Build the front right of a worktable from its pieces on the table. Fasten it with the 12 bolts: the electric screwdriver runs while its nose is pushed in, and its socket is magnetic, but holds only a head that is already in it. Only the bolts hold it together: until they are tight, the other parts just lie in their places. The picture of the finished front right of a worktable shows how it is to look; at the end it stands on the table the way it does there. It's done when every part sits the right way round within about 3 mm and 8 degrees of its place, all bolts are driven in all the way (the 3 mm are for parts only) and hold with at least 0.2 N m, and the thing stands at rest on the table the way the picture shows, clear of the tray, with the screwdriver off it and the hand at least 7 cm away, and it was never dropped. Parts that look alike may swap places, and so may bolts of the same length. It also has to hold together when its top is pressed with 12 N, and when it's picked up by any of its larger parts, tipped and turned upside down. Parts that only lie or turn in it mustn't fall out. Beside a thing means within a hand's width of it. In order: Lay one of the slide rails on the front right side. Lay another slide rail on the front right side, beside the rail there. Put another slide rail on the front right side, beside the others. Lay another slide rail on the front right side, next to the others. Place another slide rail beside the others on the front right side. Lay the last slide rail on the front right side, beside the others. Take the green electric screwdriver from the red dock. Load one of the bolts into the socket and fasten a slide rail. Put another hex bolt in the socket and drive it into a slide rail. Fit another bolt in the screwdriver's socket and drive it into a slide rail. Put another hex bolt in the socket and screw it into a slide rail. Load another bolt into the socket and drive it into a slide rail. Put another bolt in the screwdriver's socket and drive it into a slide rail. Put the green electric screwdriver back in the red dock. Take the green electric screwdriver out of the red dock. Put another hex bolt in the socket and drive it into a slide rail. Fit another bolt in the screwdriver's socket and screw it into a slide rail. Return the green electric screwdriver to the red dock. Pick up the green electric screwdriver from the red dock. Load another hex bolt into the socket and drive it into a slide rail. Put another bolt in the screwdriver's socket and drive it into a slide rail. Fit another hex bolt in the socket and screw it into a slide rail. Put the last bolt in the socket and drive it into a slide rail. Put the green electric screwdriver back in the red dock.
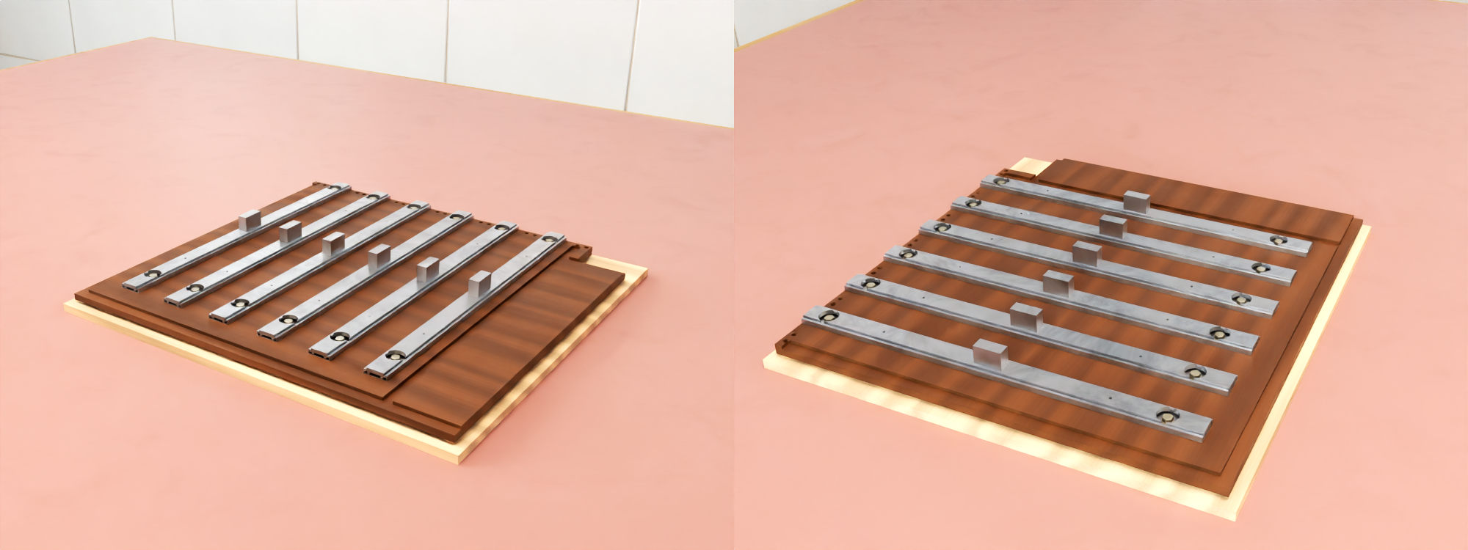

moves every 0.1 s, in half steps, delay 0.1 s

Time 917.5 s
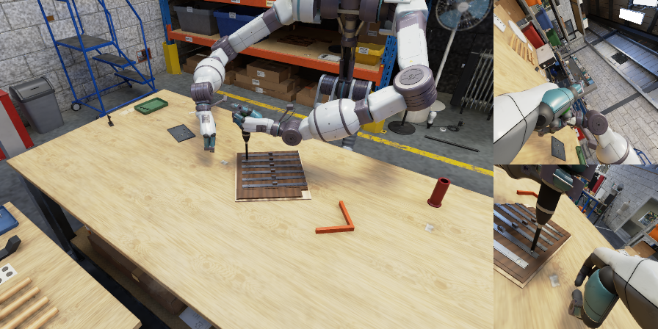C537 R456698539500600500509500400000t524543633i527573635m509554593e467632677 L487654545443489582582500557000t585383598i531442598m507448591e636611493

L503502503498506500500
L500502502
L500500500498504498500
L502502502500506498500
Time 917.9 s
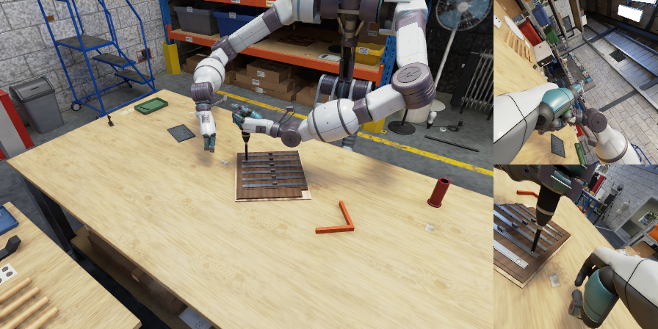C537 R456698539500600500509500400000t524543633i527573635m509554593e467632677 L488654545446488583584501554000t585383598i531442598m507448591e634609493

L504500501
L504502501498504498500
L504502501498506498500
L502502502498506500500
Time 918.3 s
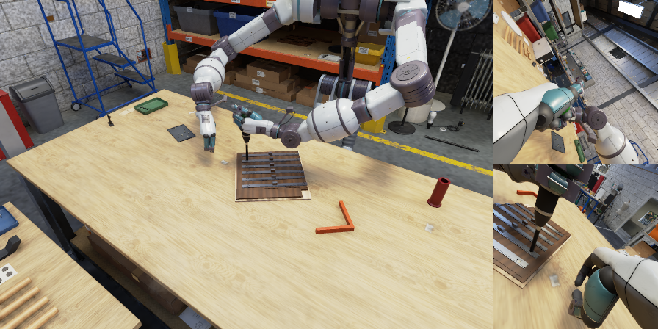C537 R456698539500600500509500400000t524543633i527573635m509554593e467632677 L489655545449489585586500551000t585383598i531442598m507448591e633607493

L500502502498504500500
L500502500498504498500
L502502500500506500500m500499496
L502504500500504500500i500501497
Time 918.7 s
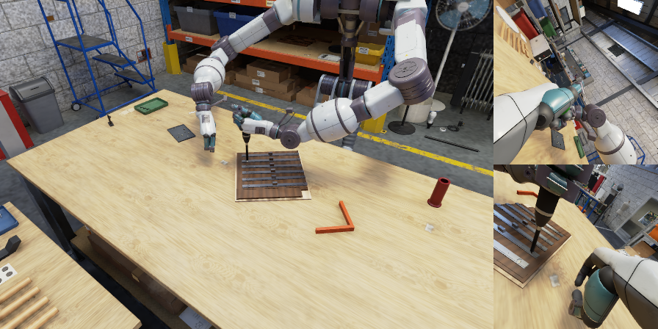C537 R456698540500600500509500400000t524543633i527573635m509554593e467632677 L489655546452489587588501548000t585383598i531442598m507448591e631605492

hold
L500504500
Li500501496
hold
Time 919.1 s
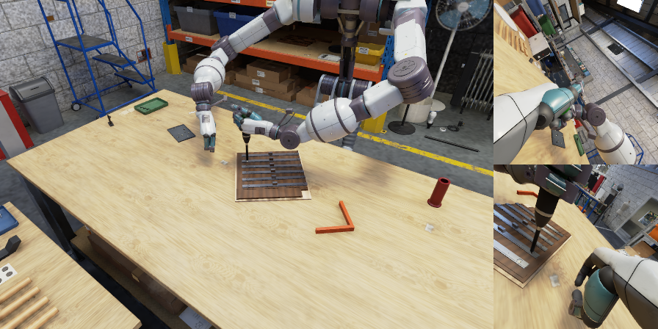C537 R456698540500600500509500400000t524543633i527573635m509554593e467632677 L489656546453490588588501547000t585383598i531442598m507449590e630604492

hold
Lm500499496
hold
L500500498
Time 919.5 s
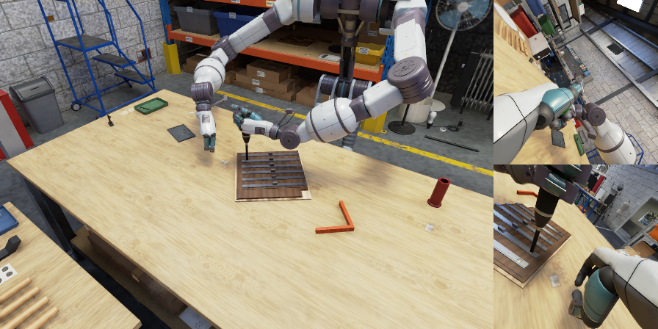C537 R456698540500600500509500400000t524543633i527573635m509554593e467632677 L489656546453490588588501547000t585383598i531443597m507449590e630604492

L500496498
L500492498
L502488500
L502482500m500499496
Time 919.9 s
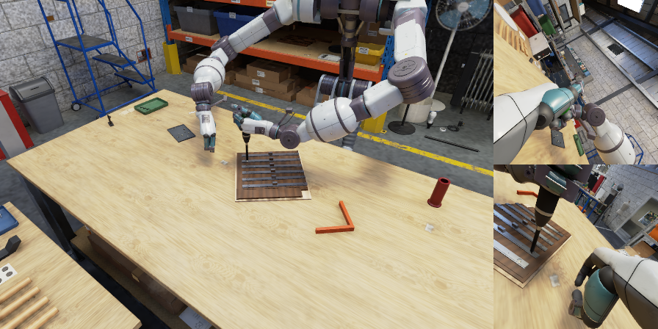C537 R456698539500600500509500400000t524543633i527573635m509554593e467632677 L489655546453489588588500547000t585383598i531443597m507449590e630604492

L500484500
L500490502
hold
hold
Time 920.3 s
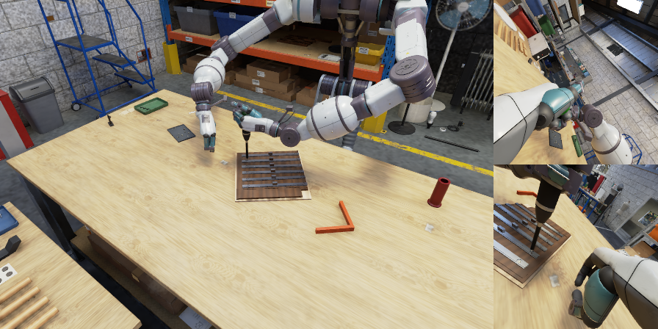C537 R456698539500600500509500400000t524543633i527573635m509554593e467632677 L489652546453489588588500547000t585383598i531443597m507449590e631603492

hold
L500500500
hold
hold
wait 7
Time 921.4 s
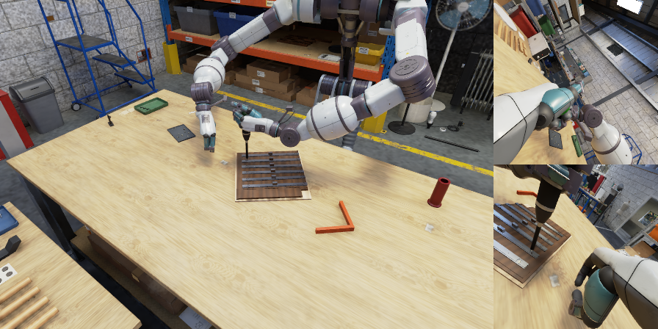C537 R456698539500600500509500400000t524543633i527573635m509554593e467632677 L489652546453488588588500547000t585383598i531443597m507449590e631603492

hold
hold
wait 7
Lm500499496
hold
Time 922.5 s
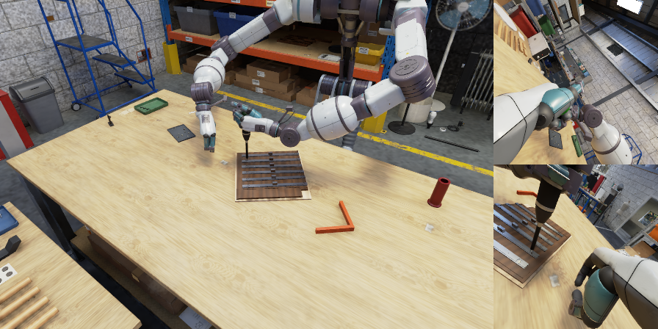C537 R456698539500600500509500400000t524543633i527573635m509554593e467632677 L489652546453488588588500547000t585383598i531443597m507449590e631603492

hold
hold
hold
hold
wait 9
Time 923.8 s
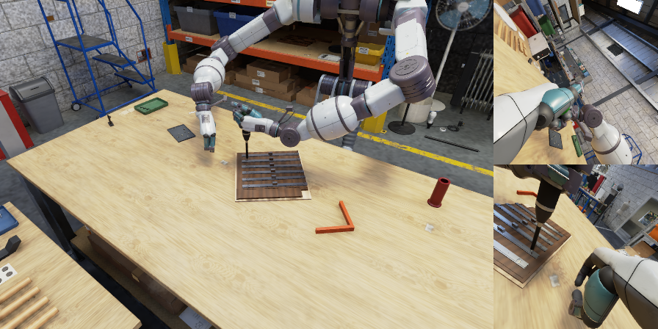C537 R456698539500600500509500400000t524543633i527573635m509554593e467632677 L489652546453488588588500547000t585383598i531443597m507449590e631603492

hold
hold
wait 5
L500498500
hold
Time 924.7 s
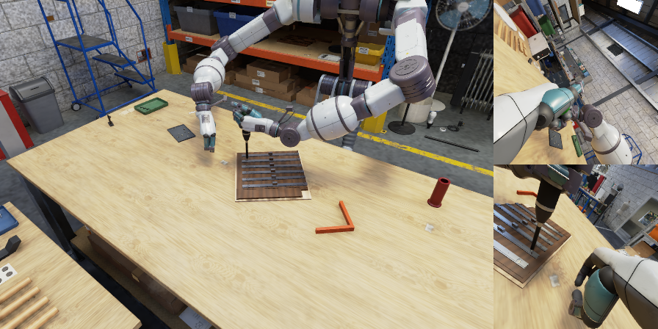C537 R456698539500600500509500400000t524543633i527573635m509554593e467632677 L489652546453488588588500547000t585383598i531443597m507449590e631603492

hold
hold
hold
hold
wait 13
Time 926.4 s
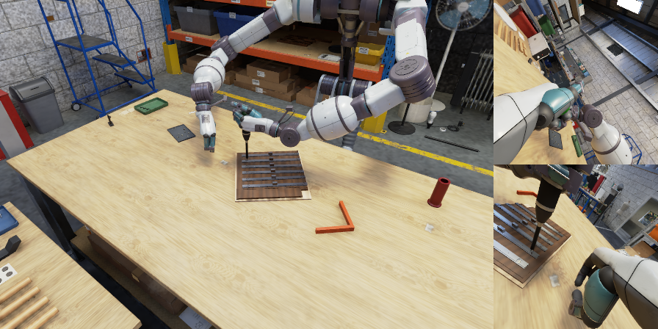C537 R456698539500600500509500400000t524543633i527573635m509554593e467632677 L489652546453488588588500547000t585383598i531443597m507449590e631603492

hold
hold
hold
hold
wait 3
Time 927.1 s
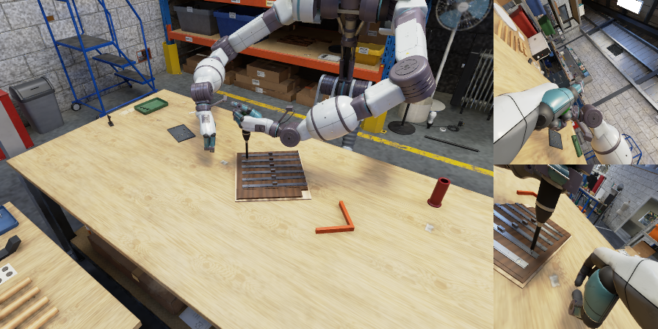C537 R456698539500600500509500400000t524543633i527573635m509554593e467632677 L489652546453488588588500547000t585383598i531443597m507449590e631603492

L500500500
L500502500
L500504500
L498504500
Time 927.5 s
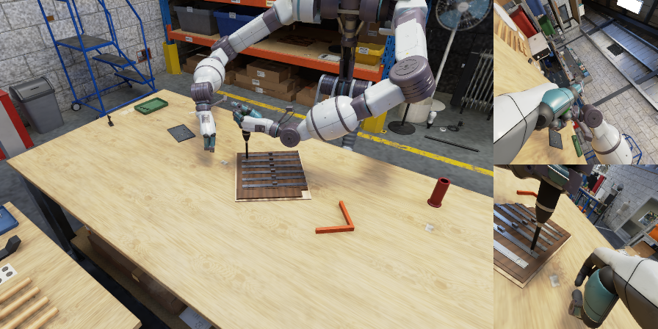C537 R456698539500600500509500400000t524543633i527573635m509554593e467632677 L489653546453488588588500547000t585383598i531443597m507449590e631603492

L498502500498498500500
L498502500498496500500
L500502498498494498500
L500502498498494498500
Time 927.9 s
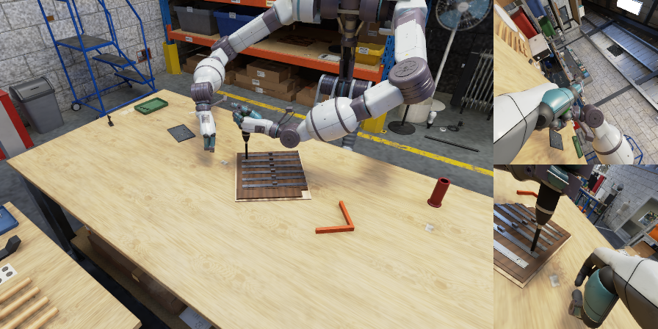C537 R456698539500600500509500400000t524543633i527573635m509554593e467632677 L489654546452488587587501548000t585383598i531443597m507449590e631605492

L498500500
L498500500500496500500
L498500498498494500500
L500502498498494498500
